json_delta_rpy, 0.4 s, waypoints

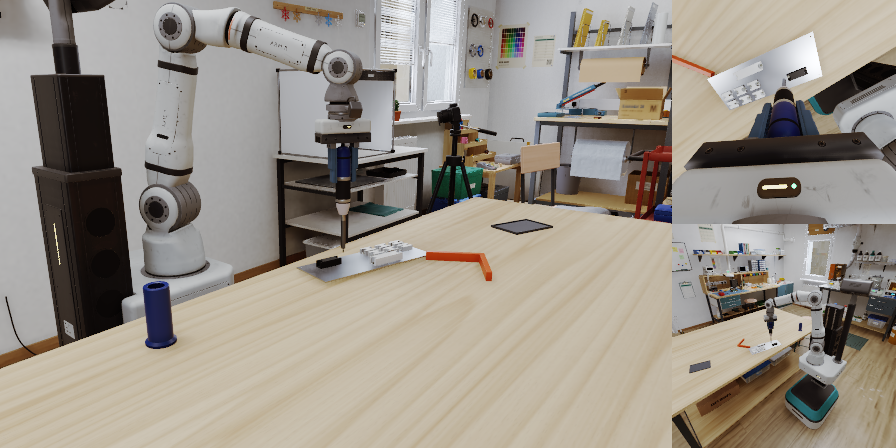R 238 -391 963, 1 0 -100, -87 49 -1, 33. Base. Camera -617 -1092 1147, 74 62 -25, 64 -76 0

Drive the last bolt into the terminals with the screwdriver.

{"arm": {"position": {"x": -55.4, "y": 15.8, "z": -4.5}, "rotation": {"roll": 0.1, "pitch": 0.5, "yaw": 0.5}, "grip": 0.00}, "base": {"forward": 0.7, "left": 0.0, "turn_left": 0.0}}
